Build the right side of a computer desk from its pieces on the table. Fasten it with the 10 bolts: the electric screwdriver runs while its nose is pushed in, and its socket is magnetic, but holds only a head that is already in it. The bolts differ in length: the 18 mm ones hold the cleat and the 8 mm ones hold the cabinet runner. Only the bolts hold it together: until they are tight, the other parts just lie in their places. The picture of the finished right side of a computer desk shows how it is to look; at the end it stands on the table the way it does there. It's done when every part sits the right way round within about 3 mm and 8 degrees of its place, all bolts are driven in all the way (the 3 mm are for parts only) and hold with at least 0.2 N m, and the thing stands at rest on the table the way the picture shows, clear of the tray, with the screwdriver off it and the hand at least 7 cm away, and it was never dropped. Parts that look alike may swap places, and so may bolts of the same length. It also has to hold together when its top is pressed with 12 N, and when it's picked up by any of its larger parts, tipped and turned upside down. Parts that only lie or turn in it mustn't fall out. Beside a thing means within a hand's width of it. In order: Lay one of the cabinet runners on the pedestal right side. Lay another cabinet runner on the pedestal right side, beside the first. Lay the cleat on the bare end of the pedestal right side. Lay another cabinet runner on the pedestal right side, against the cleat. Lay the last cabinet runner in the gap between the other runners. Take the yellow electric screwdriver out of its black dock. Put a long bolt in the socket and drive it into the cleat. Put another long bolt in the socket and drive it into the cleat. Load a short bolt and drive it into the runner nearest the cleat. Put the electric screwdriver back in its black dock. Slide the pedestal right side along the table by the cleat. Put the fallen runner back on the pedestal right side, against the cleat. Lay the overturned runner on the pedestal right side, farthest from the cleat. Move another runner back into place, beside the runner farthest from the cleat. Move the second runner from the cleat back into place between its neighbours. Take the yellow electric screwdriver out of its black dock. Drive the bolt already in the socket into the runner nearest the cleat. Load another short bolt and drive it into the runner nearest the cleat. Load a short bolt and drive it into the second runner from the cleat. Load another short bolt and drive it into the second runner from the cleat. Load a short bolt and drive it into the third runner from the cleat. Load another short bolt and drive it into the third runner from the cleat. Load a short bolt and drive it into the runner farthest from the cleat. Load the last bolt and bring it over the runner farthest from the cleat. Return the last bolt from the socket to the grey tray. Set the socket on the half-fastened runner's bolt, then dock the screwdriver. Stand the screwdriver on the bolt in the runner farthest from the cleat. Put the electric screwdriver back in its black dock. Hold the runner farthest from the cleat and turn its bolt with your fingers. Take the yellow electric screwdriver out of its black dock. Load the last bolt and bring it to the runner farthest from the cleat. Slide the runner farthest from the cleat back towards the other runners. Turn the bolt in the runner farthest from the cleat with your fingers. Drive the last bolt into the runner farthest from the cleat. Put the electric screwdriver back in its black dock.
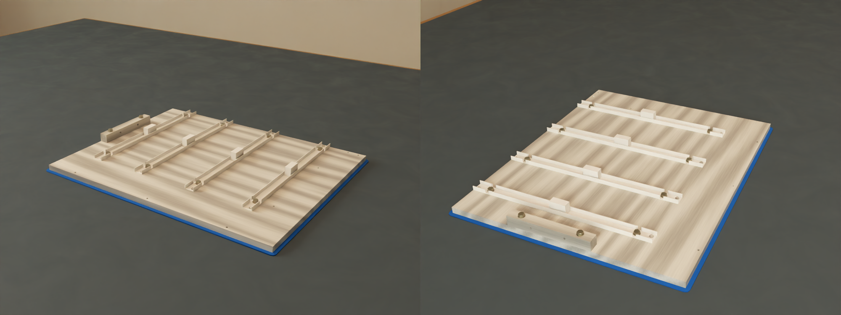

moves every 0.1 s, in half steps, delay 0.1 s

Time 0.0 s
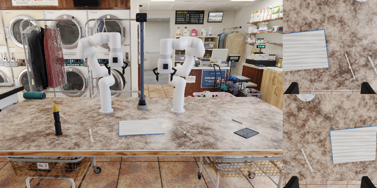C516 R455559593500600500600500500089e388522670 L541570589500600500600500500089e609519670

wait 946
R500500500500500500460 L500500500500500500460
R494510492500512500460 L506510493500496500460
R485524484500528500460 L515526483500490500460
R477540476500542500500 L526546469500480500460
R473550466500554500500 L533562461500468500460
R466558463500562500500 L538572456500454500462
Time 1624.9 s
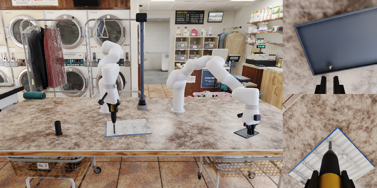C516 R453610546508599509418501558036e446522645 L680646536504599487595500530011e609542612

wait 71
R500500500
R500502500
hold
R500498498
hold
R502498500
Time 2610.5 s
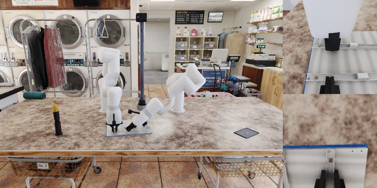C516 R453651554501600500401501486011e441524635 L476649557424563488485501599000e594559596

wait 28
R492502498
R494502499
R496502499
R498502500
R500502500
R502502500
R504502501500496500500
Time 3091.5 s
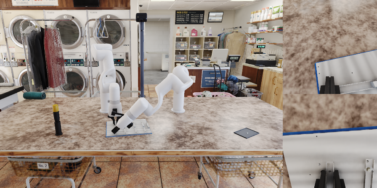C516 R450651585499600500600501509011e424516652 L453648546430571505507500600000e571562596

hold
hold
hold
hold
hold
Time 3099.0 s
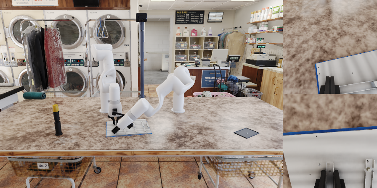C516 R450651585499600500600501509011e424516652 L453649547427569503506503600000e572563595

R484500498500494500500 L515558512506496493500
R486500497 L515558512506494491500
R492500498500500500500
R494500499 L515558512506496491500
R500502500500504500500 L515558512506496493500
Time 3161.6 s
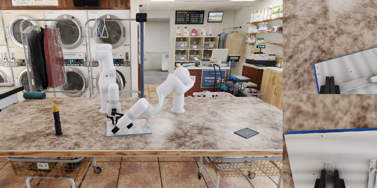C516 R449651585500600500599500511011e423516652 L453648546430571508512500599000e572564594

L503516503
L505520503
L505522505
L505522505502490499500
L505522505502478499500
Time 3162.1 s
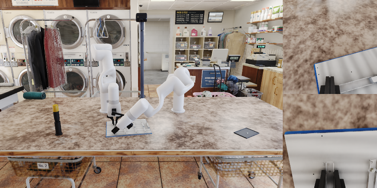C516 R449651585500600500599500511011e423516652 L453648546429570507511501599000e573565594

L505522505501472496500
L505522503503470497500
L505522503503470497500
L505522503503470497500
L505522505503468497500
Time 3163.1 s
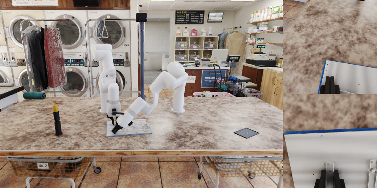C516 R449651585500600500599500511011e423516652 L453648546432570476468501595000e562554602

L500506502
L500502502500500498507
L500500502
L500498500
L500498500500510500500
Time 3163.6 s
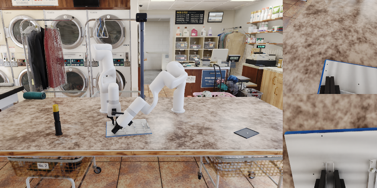C516 R449651585500600500599500511011e423516652 L453648546433571477468500595000e561553602

L500498500500522500500
L503500497502528500500
L500500500500496500500
hold
hold
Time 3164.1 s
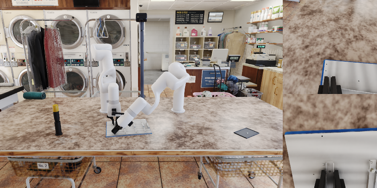C516 R449651585500600500599500511011e423516652 L452648547432571482474500597003e564555600

R500500500 L509502490
hold
hold
hold
hold
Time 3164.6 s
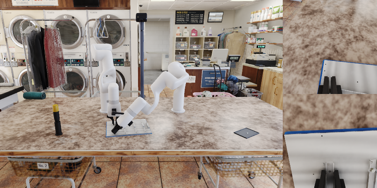C516 R449651585500600500599500511011e423516652 L453648546432571481473501596003e563555601

hold
hold
hold
hold
hold
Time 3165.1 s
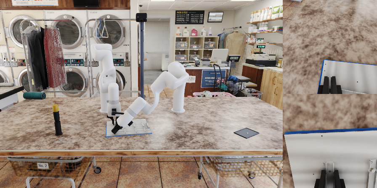C516 R449651585500600500599500511011e423516652 L453648546432571481473501596003e563555601

hold
hold
hold
hold
hold
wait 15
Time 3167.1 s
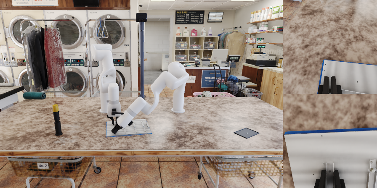C516 R449651585500600500599500511011e423516652 L453648546432571481473501596003e563555601

hold
hold
hold
hold
hold
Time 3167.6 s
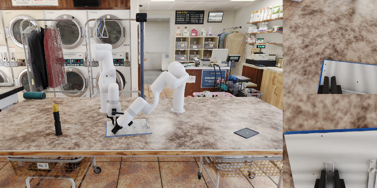C516 R449651585500600500599500511011e423516652 L453648546432571481473501596003e563555601

hold
hold
hold
hold
L500500500500500500507
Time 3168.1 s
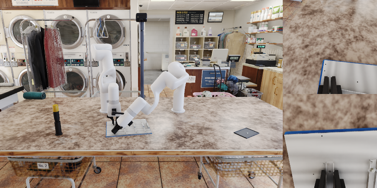C516 R449651585500600500599500511011e423516652 L453648546432571481473501596003e563555601

L500498498500506500500
L499496498502516500500
L501496496502524500500
L500496498500526500500
L500498498500526500500
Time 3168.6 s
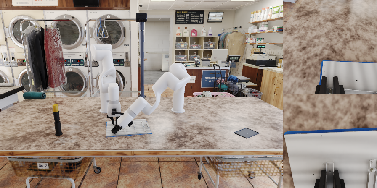C516 R449651585500600500599500511011e423516652 L453648546431571488483500599010e567557599

L500498500500526500500
L502500499500526502500
L502498500501526502500
L502500500502520500500
hold
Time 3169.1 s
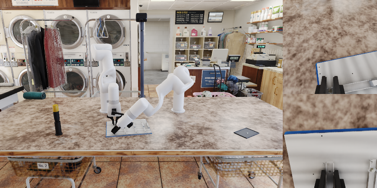C516 R449651585500600500599500511011e423516652 L453648546430571505508500600010e573563595

hold
hold
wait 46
L500502500500500500490
hold
L498504501
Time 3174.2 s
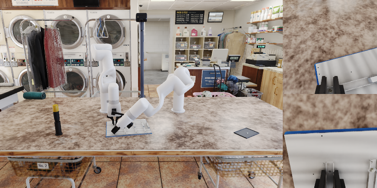C516 R449651585500600500599500511011e423516652 L453648546430571508511500599010e573564594

L498504501
hold
hold
L500502500
L500506500
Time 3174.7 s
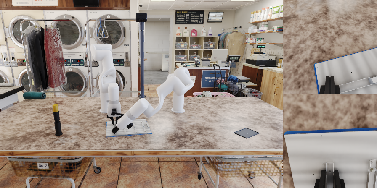C516 R449651585500600500599500511011e423516652 L453648546430571508511500599000e573564594

L502508500
L503514503
L505518503
L505520503
L505522503500498498500
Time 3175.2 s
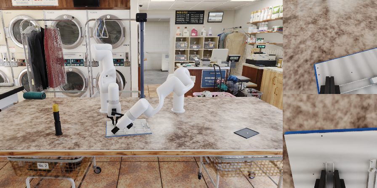C516 R449651585500600500599500511011e423516652 L453648546429570507511501599000e573565594

L505522503501486496500
L505522503503474497500
L505522503503470497500
L505522503503470497500
L505522503503470497500
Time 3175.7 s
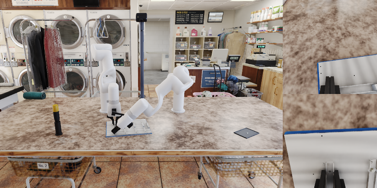C516 R449651585500600500599500511011e423516652 L453648546429570496495501600000e571561596

L505522503503470497500
L505522505503470497500
L505522505501474496500
L505520505501484496500
hold
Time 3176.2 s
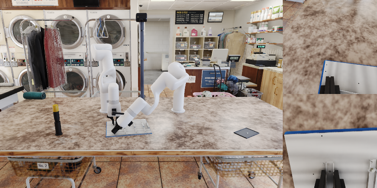C516 R449651585500600500599500511011e423516652 L453648546433570476468501595000e561554602

L503514503
L501508502
L501504502502500499500
L501500502502500500514
L500498502502500500504
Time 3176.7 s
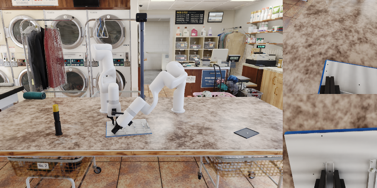C516 R449651585500600500599500511011e423516652 L453648546433571476467501594000e561554602

L500498500500504500500
L500498500500514500500
L500500498500524500500
L500498500500530500500
L500498502500532500500
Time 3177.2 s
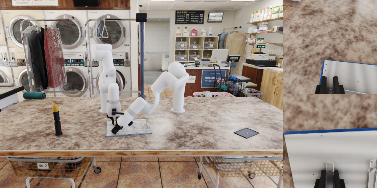C516 R449651585500600500599500511011e423516652 L453648546431571483476501597010e565556600

L502498499500530500500
L500500498502530500500
L500498500502530500500
L502500499502528500500
hold
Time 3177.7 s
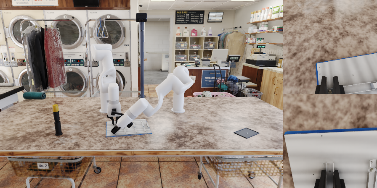C516 R449651585500600500599500511011e423516652 L453648546430571505507500600010e573564594

L500500500500504500500
hold
hold
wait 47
L500500500500500500490
hold
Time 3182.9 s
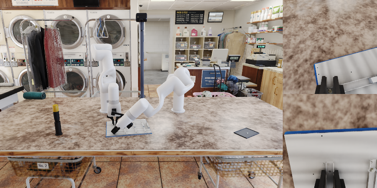C516 R449651585500600500599500511011e423516652 L453648546430571508511500599010e573565594

hold
hold
hold
hold
L500502500
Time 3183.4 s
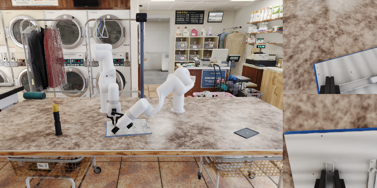C516 R449651585500600500599500511011e423516652 L453648546430571508511500599000e573565594

hold
hold
L500504500
L502506500
L503510503
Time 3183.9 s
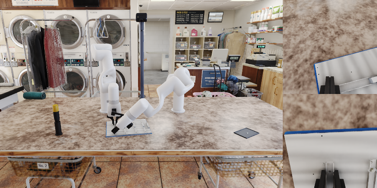C516 R449651585500600500599500511011e423516652 L453648546430571508511500599000e573565594

L503514503
L505518505
L507520506
L505522505502492499500
L505522505503480497500
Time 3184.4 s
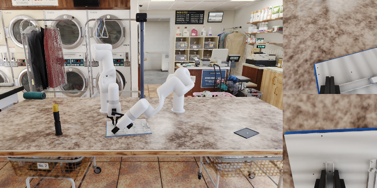C516 R449651585500600500599500511011e423516652 L453648546429570507511501599000e574565594

L505522505503474497500
L505522505503472497500
L505522505503470497500
L505522505501470496500
L505522505501470496500
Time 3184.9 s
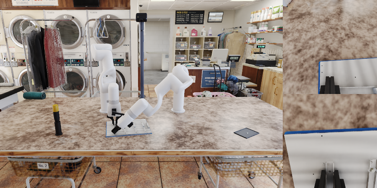C516 R449651585500600500599500511011e423516652 L453648546429570491488501599000e569560597

L505522503503470497500
L505522503503476497500
hold
L505518503
L503512503
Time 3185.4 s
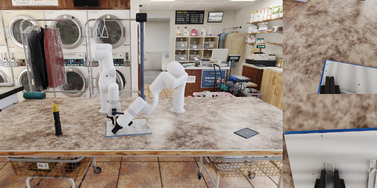C516 R449651585500600500599500511011e423516652 L453648546433570476467501594000e561554602

L501508502
L500502500502500499514
L500500500502500500504
L500498500
L500498502500508500500
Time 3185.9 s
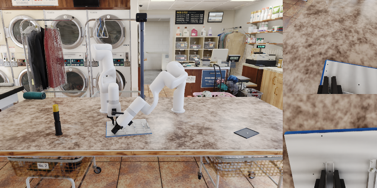C516 R449651585500600500599500511011e423516652 L453648546433571476467500594011e561554602

L497498503500520500500
L503500497500526500500
L500498498500530500500
L500498500500532500500e529522483
L500498500500530500500
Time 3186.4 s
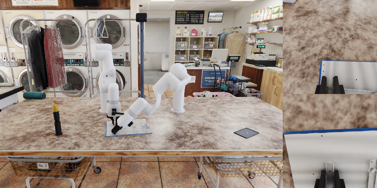C516 R449651585500600500599500511011e423516652 L453648546430571489484501599010e568558598

L500498500502530500500
L502500500502530500500
L502500499500522500500
L500500498500510500500
hold
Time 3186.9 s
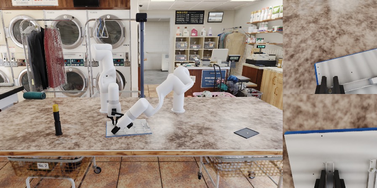C516 R449651585500600500599500511011e423516652 L453648546430571507510501599010e572564595

hold
hold
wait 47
L500500500500500500490
hold
hold
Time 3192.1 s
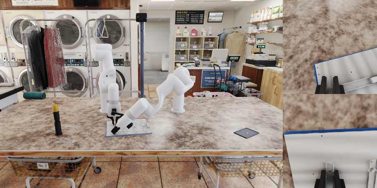C516 R449651585500600500599500511011e423516652 L453648546430571508511500599009e572564595

hold
hold
hold
L500502502
hold
L500504502
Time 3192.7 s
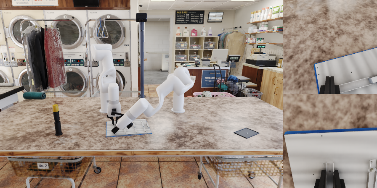C516 R449651585500600500599500511011e423516652 L453648546430571508511500599000e572564595

L502504500
L502508500
L504512501
L505516503
L505520503
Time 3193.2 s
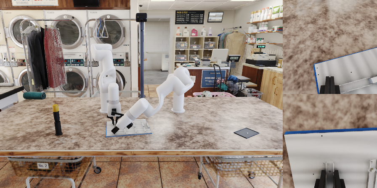C516 R449651585500600500599500511011e423516652 L453648547429570508511501599000e573564594

L505520503500498498500
L505522503502486499500
L505522503502474499500
L505522503501470496500
L505522503501472496500
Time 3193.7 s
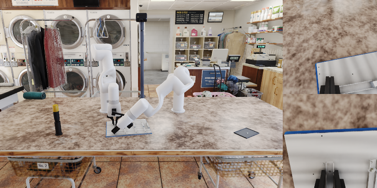C516 R449651585500600500599500511011e423516652 L453648547428570500501501600000e572562595

L505522503503470497500
L507522504503470497500
L507522504503468497500
L507522504503472497500
L507522504503484497500
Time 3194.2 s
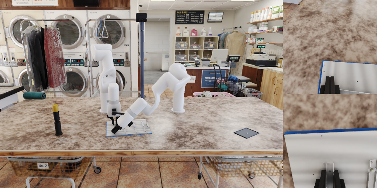C516 R449651585500600500599500511011e423516652 L453648546431569479471501596000e562555601

L505520503503494497500
L505516503
L501510502
L502504500
L500500500500500498514
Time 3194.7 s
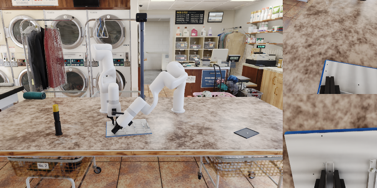C516 R449651585500600500599500511011e423516652 L453648546433570476467500594000e561554602

L500498500500500498504
L500498500500504500500
L500498500500514500500
L500500500500524500500
L500496500500530500500
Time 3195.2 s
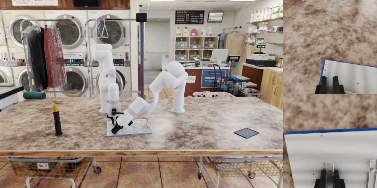C516 R449651585500600500599500511011e423516652 L453649547433571479471500596010e562554602

L500498500500530500500
L500496500500532500500
L500498500502532500500
L500498498501530502500
L500500498501528502500
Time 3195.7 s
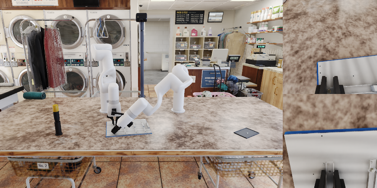C516 R449651585500600500599500511011e423516652 L453648547430571499499501600010e570560596

L500500500
L500498500500506500500
hold
hold
hold
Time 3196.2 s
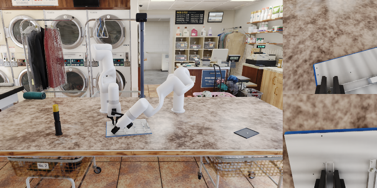C516 R449651585500600500599500511011e423516652 L453648547430571508512500599010e573564594

hold
L500500500
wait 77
L500490500500496500500
L500478500500488500500
L500472500500482500500
L500476500500480500500
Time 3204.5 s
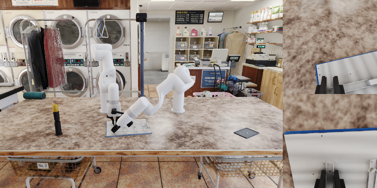C516 R449651585500600500599500511011e423516652 L453645546429571504506500600010e573562595

L500484500500486500500
hold
hold
hold
hold
hold
